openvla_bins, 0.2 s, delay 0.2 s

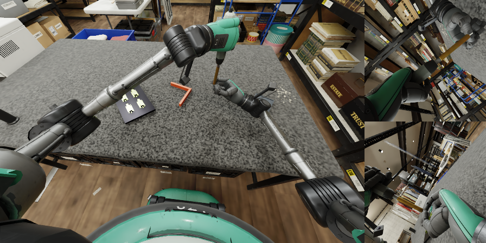R 120 -144 507, -95 2 -30, -18 -83 52, 0, tips 18 40 106, 19 53 107, 6 45 63, -10 43 56, -22 42 51. L 129 -288 401, 17 -79 58, -98 -20 2, 0, tips 34 -64 103, 21 -40 66, 6 -38 66, -10 -35 61, -22 -33 58. Base. Camera 509, -1 -55 -83

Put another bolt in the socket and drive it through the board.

128 129 127 128 125 124 0 128 128 128 128 128 128 128 128 128 128 128 128 128 128 128 128 128 128 128 128 128 0 128 128 128 128 128 128 128 128 128 128 128 128 128 128 128 128 128 128
